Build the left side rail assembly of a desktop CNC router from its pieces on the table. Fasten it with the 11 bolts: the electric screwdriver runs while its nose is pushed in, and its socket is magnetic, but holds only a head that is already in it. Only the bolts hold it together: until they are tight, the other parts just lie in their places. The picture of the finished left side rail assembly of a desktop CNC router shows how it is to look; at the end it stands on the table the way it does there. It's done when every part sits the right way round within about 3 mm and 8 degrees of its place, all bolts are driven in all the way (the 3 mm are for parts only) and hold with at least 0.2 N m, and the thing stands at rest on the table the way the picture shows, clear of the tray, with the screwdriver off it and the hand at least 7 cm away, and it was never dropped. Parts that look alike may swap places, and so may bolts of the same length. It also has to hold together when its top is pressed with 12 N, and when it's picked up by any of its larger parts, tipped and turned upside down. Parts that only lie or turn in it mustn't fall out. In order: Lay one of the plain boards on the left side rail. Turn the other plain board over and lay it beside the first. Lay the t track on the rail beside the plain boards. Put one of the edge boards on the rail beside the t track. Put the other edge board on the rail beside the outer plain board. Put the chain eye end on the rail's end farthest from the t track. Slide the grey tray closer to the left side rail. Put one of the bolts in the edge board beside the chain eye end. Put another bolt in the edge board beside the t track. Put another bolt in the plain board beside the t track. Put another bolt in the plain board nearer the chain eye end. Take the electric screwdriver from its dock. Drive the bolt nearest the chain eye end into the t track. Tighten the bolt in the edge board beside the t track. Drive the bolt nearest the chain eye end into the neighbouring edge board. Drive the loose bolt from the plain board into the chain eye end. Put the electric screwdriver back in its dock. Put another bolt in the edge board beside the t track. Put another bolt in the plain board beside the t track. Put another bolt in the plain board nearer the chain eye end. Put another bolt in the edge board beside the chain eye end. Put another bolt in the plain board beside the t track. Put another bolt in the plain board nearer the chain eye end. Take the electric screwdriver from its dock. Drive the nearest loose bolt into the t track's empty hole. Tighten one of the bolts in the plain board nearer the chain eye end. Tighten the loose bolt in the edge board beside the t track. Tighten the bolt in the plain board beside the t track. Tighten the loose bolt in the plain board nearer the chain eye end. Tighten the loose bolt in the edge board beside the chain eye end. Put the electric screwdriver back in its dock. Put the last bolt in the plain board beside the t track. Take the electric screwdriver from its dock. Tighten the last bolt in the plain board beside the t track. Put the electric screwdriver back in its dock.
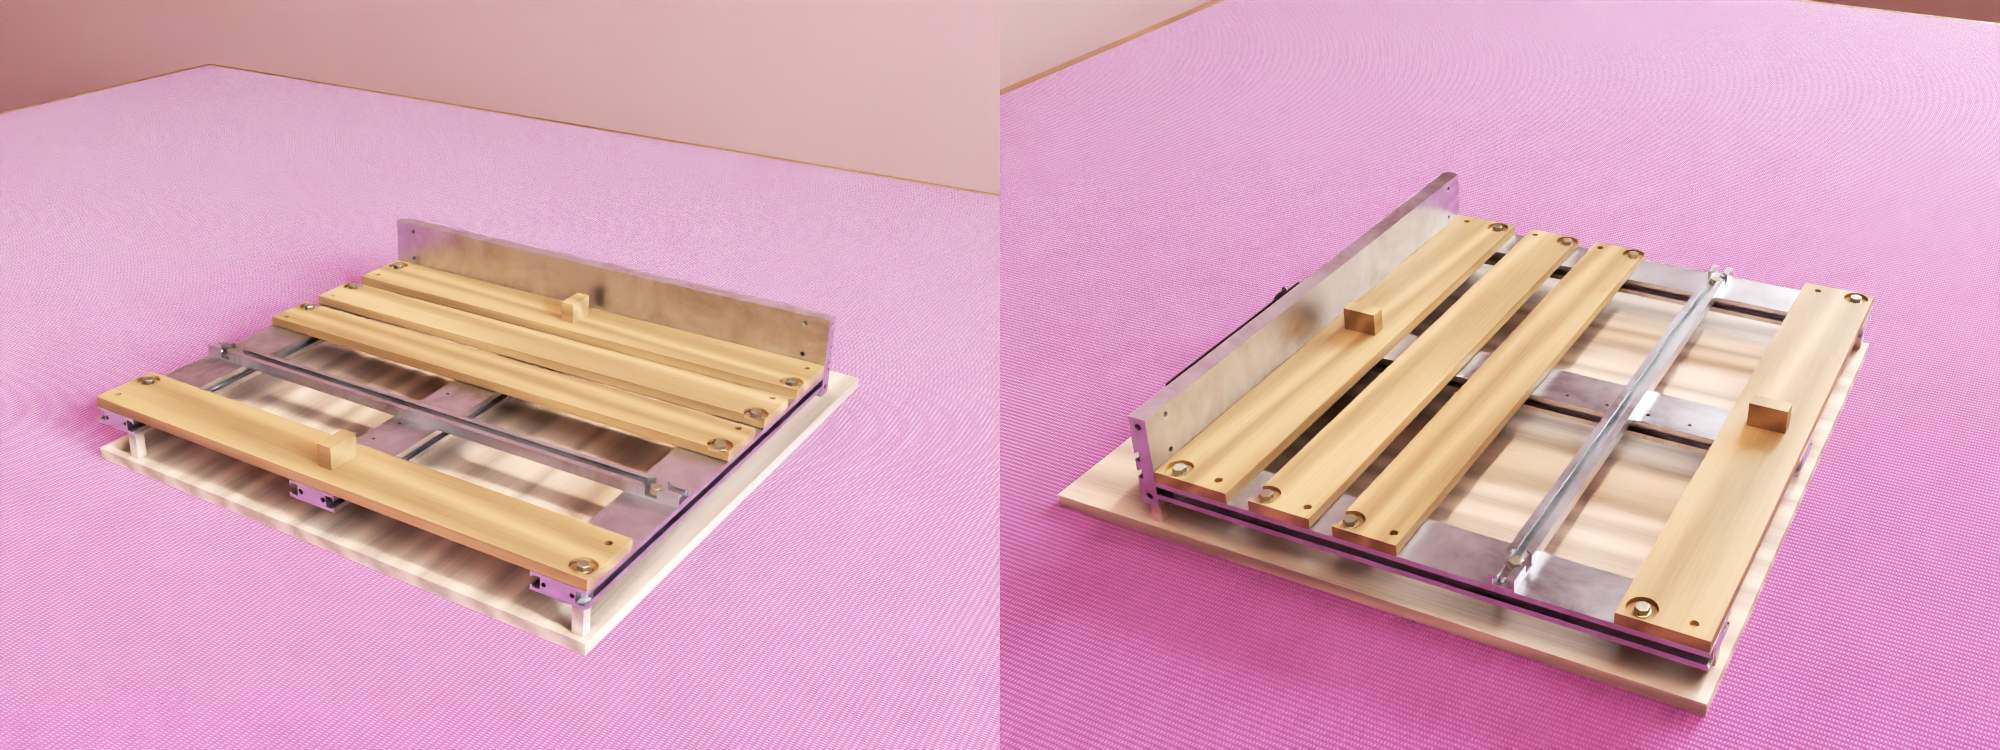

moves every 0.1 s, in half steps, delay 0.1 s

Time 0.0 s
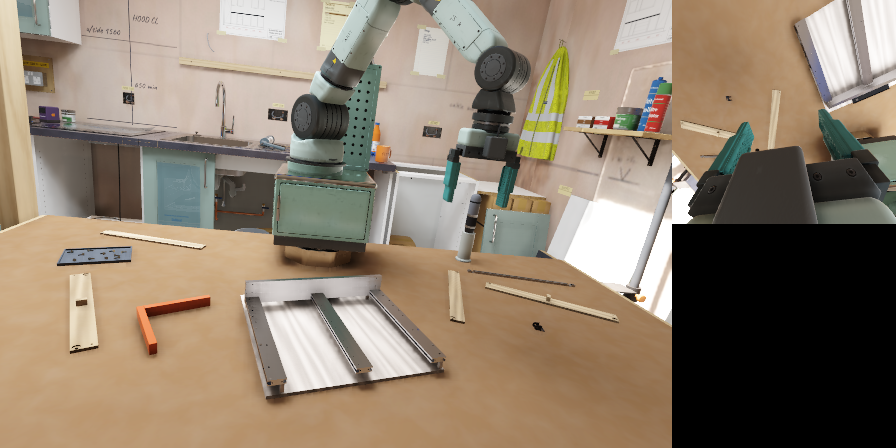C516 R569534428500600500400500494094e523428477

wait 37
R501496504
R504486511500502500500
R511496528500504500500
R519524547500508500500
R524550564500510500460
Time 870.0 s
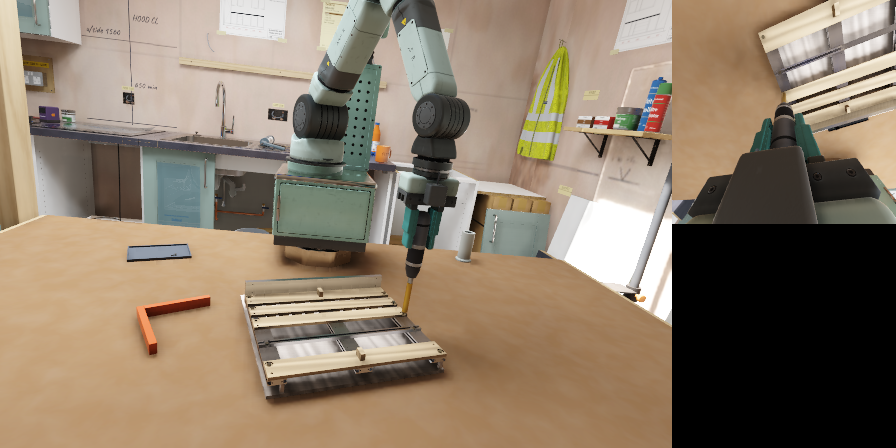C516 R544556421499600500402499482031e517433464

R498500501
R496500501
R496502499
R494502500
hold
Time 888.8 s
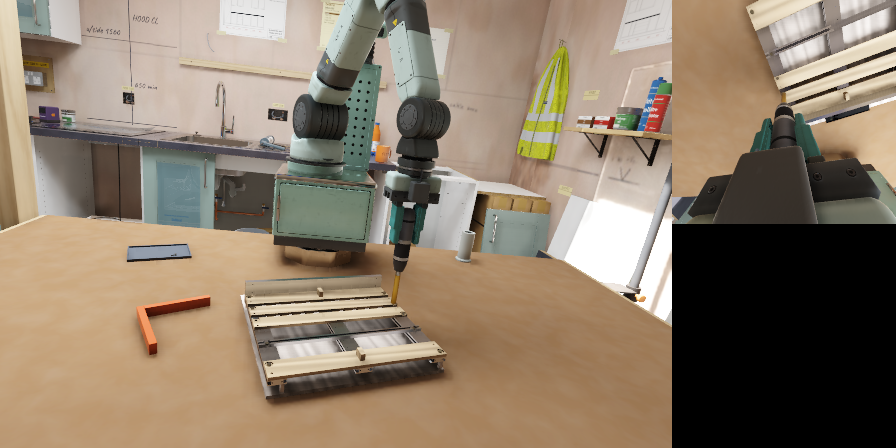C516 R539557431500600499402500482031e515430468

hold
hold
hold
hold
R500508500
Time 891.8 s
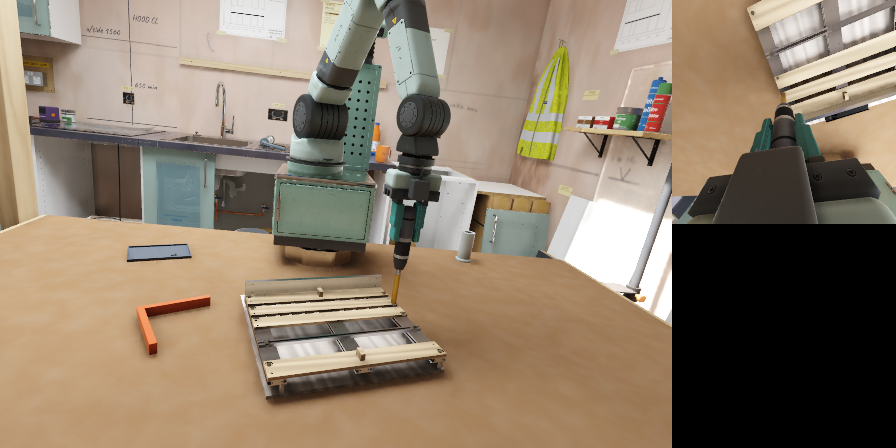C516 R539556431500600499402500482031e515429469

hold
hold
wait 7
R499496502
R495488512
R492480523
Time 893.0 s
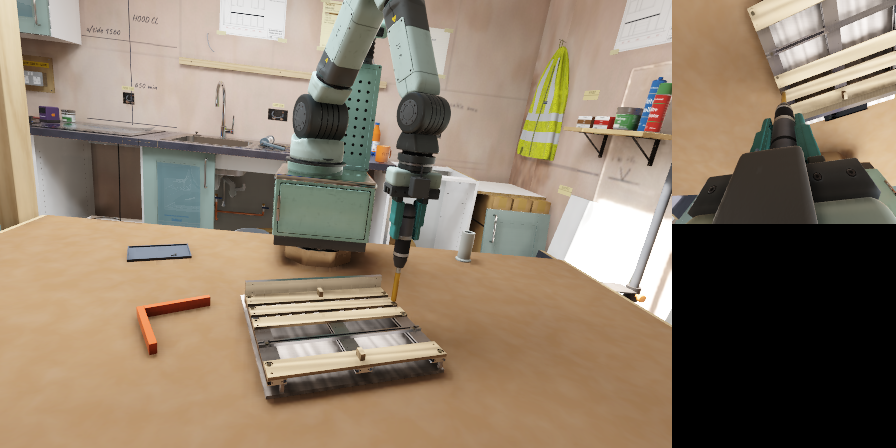C516 R539555431500600499402500482031e514429469

R488480535501498502500
R484484545
R486494538
R491504524
R495506512
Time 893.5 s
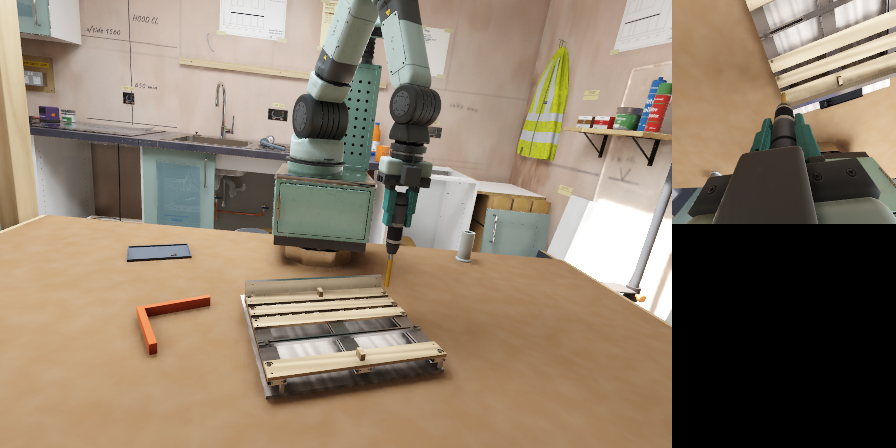C516 R536552440499600499402499482031e512424477

hold
hold
R500498500
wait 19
R500504500
R502510499
R502506499
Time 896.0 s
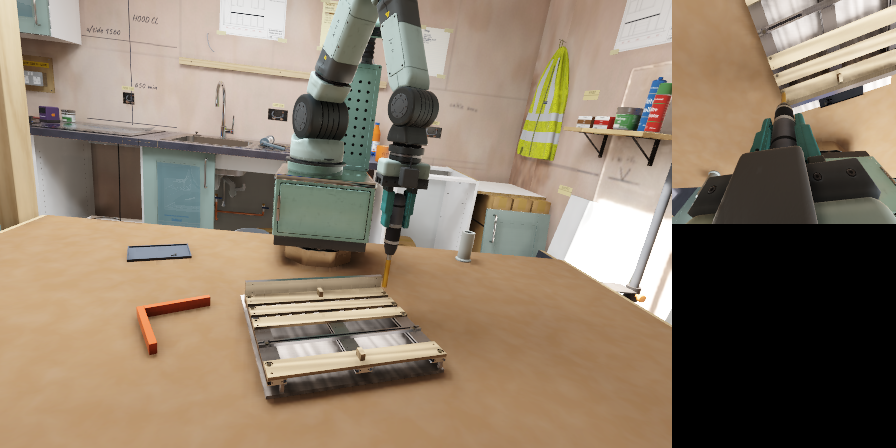C516 R535553441499600499402499482031e512424476

R500496500
R500496500
R500500500
hold
R500500500
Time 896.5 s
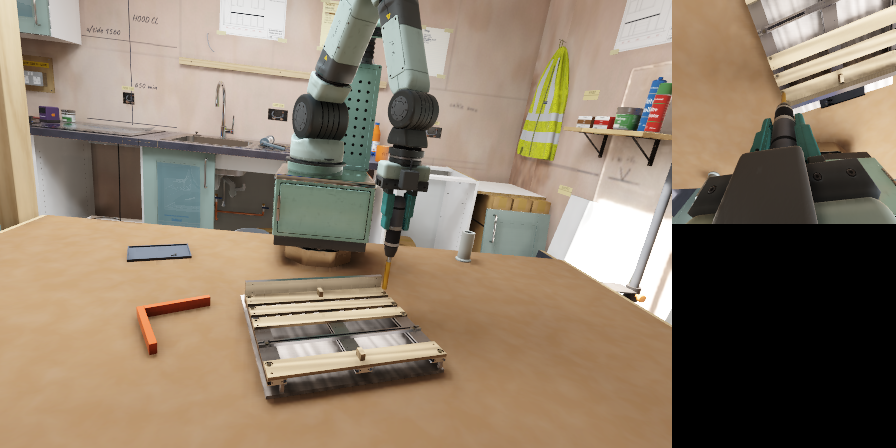C516 R535554441499600499402499482031e513425476

hold
hold
R500500500
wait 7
R501500502
R503500503
R502500501
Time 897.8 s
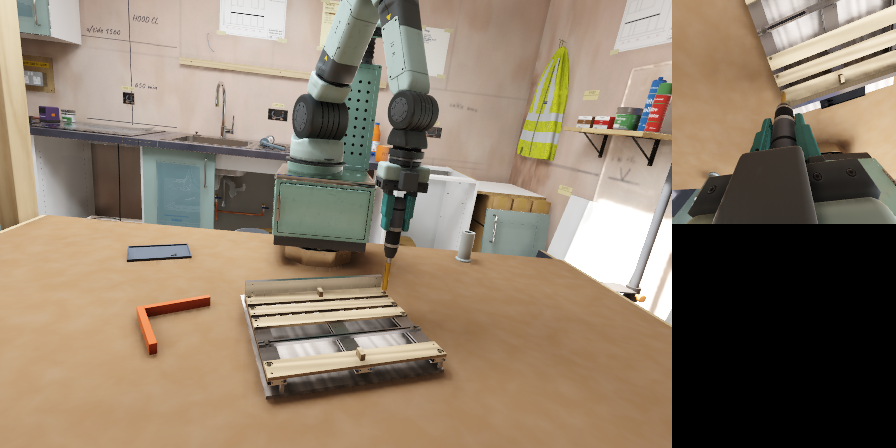C516 R535555441499600499402499482031e513425475

R503500497
R501500496
R499500496
R497500497
R498500499
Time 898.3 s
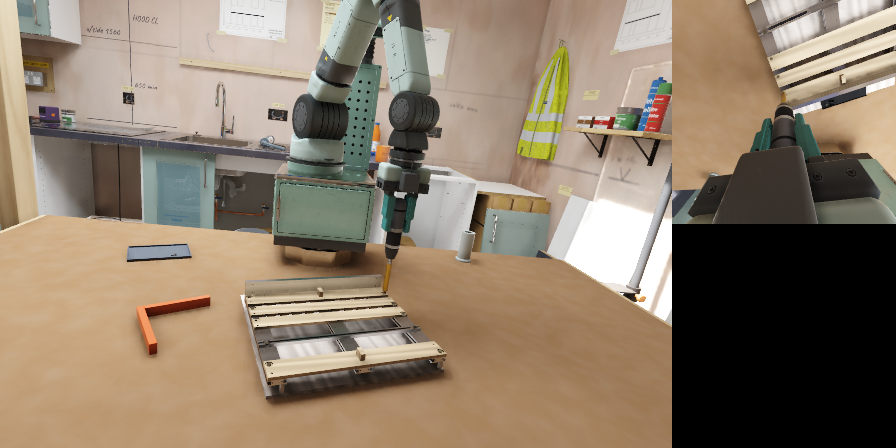C516 R536555441499600499402499482031e513425475

R496500499
R496500501
R497500503
R497498503
R497500503
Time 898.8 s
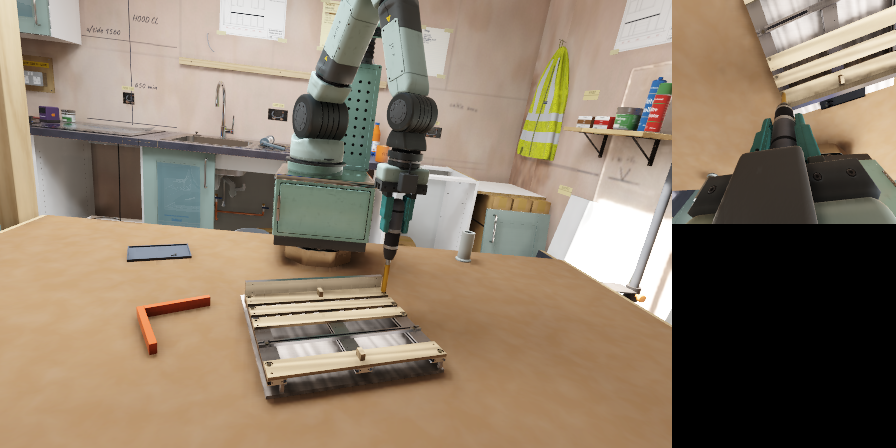C516 R535555441499600499402499482031e513425474

R499500504
R502500506
hold
R503502503
R503500503
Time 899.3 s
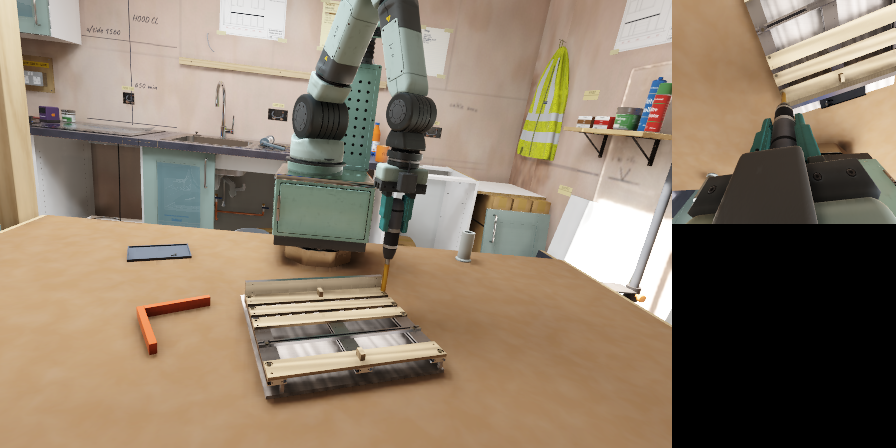C516 R535555442499600499402499482031e513425475

R504500501
R504500499
R504502499
R503500497
hold
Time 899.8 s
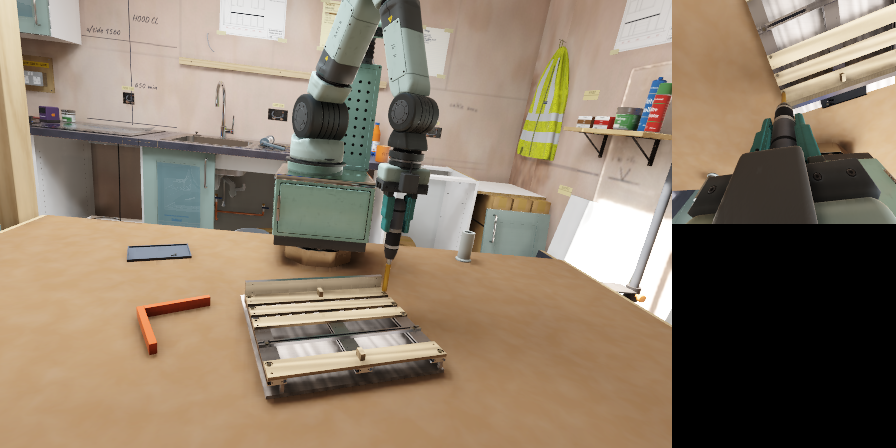C516 R536556442499600499402499482031e514425475

R501500496
R499502498
R498500501
R497500503
R496500501
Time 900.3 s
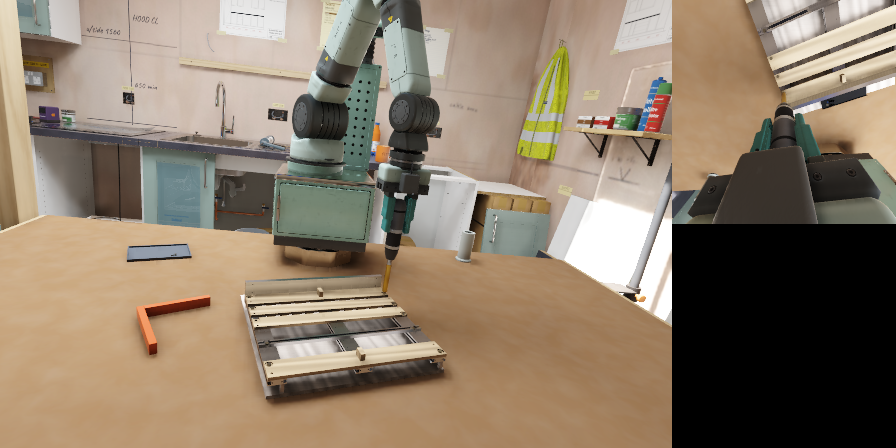C516 R536556441499600499402499482031e514426475

R496500501
R496500501
hold
R498502501
R500502500
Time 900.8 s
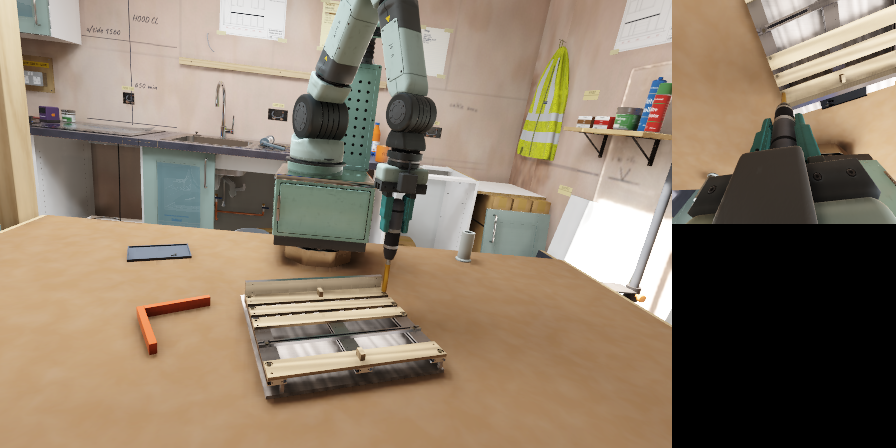C516 R535556442500600499402500482031e513425475

R502500501
hold
hold
hold
hold
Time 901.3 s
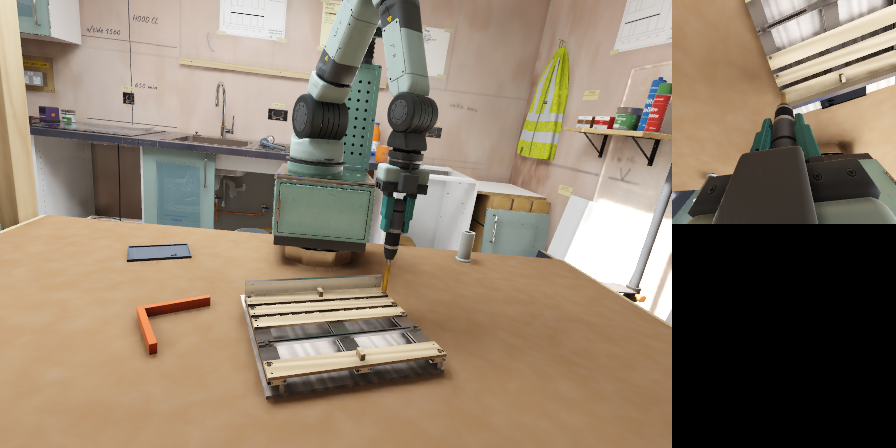C516 R535556442499600499402499482031e513425475

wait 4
R499502498502512499500
R501500498502526499500
R501500498500534500500
R499500498500536500500
R498500499499536498500
R498500501500536500500
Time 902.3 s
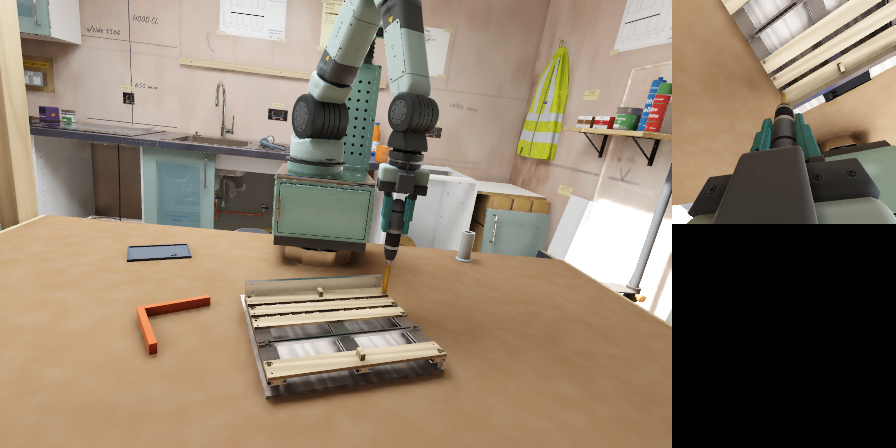C516 R535556441499600499400499504031e515426475

R499500502500536500500
R499500502500536500500
R499500504502536499500
R501502504502536499500
R503502503502536499500
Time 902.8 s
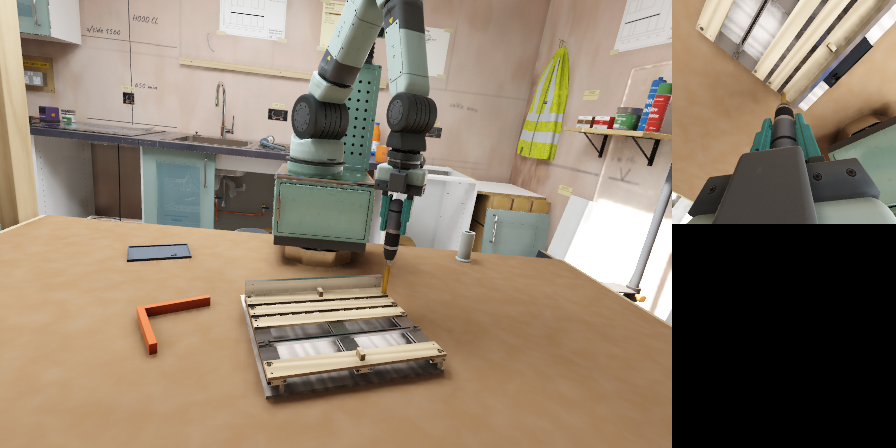C516 R535556441500600499407500538031e517425477

R502502501502536499500
R502500501502536499500
R502500499501536498500
R501502498501536498500
R499502498499534498500
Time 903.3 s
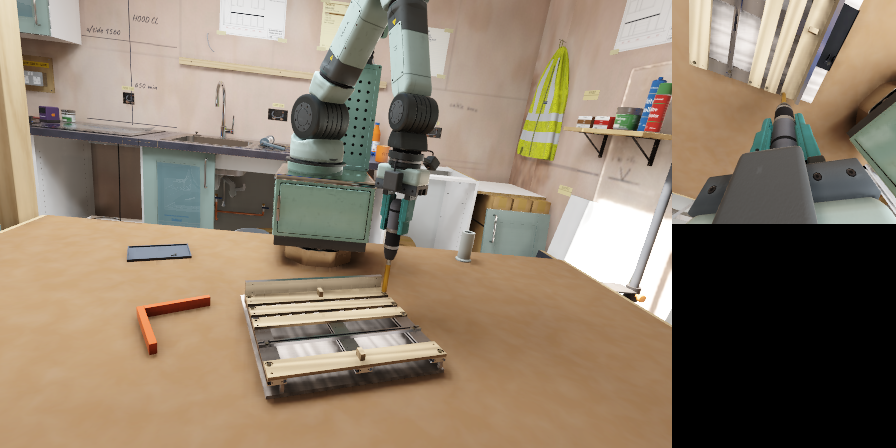C516 R535556441499600499425500566031e520426479

R498500501500514500500
R498500501502486499500
R499500502502468501500
R499500502501462502500
R501502502501462502500
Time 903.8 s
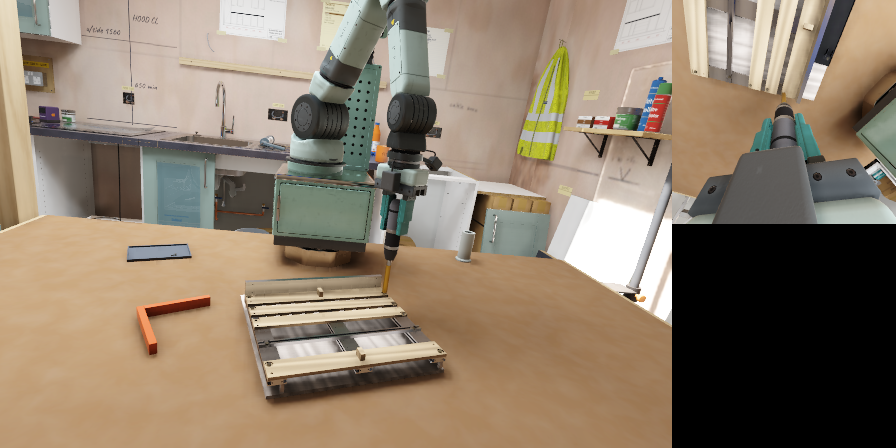C516 R535556441500600499427501568031e520426478

R501502502502464501500
R501502502502464501500
R501500502502464501500
R501502502502464501500
R498502501502464501500
